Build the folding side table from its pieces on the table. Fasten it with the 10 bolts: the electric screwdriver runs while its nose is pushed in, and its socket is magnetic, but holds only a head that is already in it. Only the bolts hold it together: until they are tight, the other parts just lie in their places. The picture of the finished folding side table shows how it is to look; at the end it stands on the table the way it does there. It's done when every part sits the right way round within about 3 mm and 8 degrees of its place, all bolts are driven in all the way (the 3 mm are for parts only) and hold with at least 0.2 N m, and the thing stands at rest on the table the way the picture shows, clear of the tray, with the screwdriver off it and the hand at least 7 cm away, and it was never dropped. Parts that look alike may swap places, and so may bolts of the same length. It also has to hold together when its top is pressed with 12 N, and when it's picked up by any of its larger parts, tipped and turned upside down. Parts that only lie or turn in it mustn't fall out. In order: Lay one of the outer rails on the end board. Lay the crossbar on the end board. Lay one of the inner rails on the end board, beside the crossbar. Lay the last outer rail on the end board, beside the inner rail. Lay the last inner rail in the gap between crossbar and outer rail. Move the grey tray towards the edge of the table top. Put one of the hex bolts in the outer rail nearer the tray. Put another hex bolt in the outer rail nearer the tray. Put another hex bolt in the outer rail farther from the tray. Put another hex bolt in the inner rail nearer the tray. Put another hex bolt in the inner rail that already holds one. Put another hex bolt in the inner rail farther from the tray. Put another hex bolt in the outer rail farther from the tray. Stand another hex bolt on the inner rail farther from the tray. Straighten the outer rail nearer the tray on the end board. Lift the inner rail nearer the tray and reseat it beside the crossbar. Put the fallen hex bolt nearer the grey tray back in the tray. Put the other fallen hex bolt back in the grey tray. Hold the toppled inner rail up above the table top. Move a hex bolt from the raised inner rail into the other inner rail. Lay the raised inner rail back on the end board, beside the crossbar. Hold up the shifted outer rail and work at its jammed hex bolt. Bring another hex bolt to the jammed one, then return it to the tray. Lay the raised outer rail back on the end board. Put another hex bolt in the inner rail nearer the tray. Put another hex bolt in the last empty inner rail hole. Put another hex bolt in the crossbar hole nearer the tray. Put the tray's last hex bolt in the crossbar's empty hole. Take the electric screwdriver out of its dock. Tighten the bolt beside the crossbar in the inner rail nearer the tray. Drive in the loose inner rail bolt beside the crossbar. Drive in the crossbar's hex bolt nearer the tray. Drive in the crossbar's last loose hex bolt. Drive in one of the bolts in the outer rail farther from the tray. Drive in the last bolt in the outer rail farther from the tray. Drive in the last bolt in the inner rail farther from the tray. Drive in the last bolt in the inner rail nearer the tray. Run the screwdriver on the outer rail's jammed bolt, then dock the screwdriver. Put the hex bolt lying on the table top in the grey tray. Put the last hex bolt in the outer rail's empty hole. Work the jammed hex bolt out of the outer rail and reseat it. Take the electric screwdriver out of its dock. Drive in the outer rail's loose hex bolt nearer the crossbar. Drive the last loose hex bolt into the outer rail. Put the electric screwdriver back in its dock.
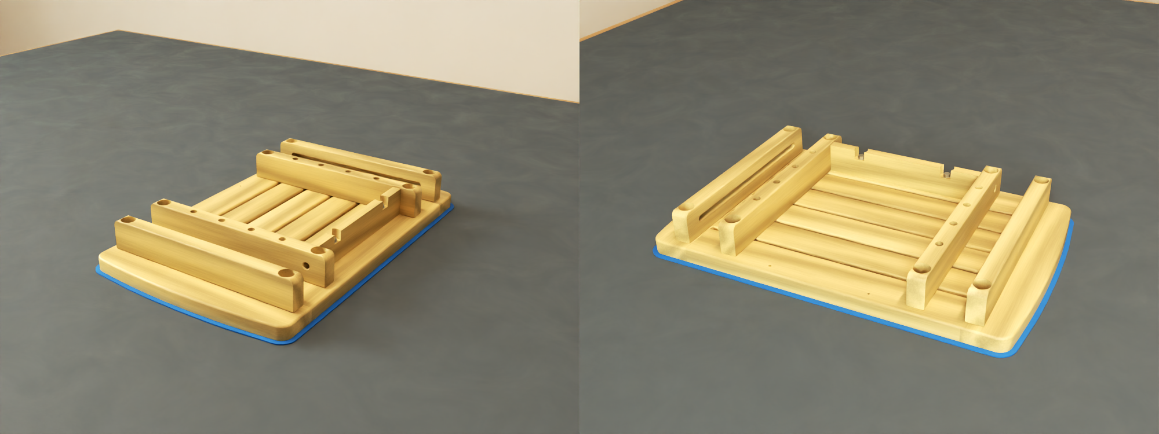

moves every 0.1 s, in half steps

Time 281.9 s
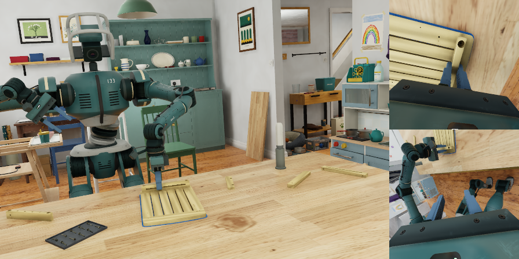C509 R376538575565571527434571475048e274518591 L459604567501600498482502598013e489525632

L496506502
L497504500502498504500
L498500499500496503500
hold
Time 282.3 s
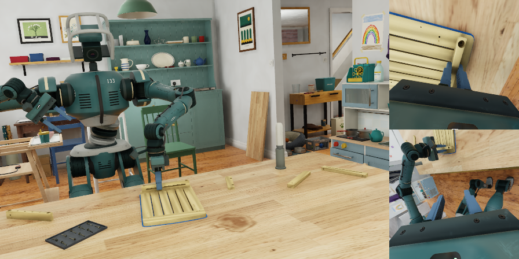C509 R376538575565571527434571475048e274518591 L459604567500600499481501598013e489525632

L501504498
L501506498500502503500
L502506497499504502500
L506506492499506502500
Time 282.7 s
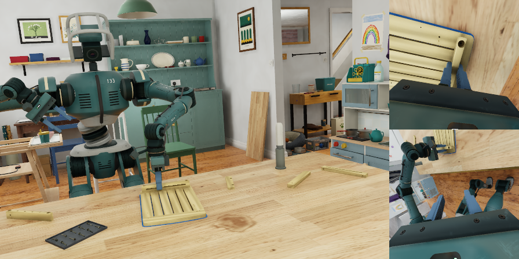C509 R376538575565571527434571475048e274518591 L459604567499600499482501598013e489525632

hold
L505508494
hold
L504506491
L506506492
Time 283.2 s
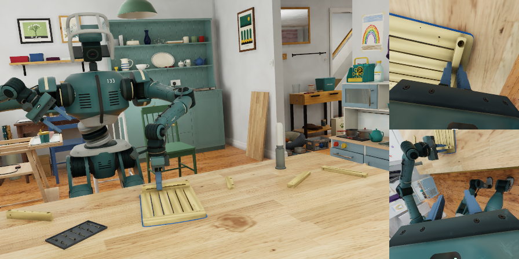C509 R376538576565571527434571474048e274518591 L459604566499600500482500598013e489526632

L505506494
L502506497497500500500
L501506498500500500500
L501506498502498501500
